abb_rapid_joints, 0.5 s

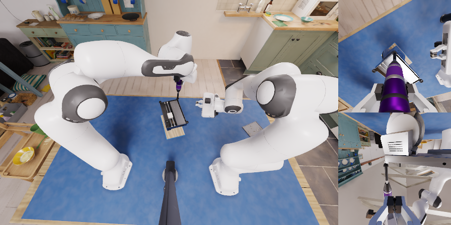R joints -2 3 0 155 96 83 23, 446 -179 224, 17 98 -8, -99 17 1, 3. L joints 25 7 18 104 -3 69 19, 503 -39 371, 1 0 -100, -42 -91 0, 37. Camera -89 3 901, 55 2 -83, 4 -100 0
T_ROB_R: MoveAbsJ [-2.3,2.6,0.4,155.1,95.8,82.7,22.8], vmax, fine, tool0;
T_ROB_R: g_MoveTo 2.7;
T_ROB_L: MoveAbsJ [24.8,7.2,18.2,104.0,-2.7,69.0,18.8], vmax, fine, tool0;
T_ROB_L: g_MoveTo 36.8;

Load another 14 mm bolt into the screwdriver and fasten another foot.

T_ROB_R: g_MoveTo 6.0;
T_ROB_L: MoveAbsJ [29.3,11.6,21.0,89.9,-4.5,79.1,25.7], vmax, fine, tool0;
T_ROB_L: g_MoveTo 0.0;
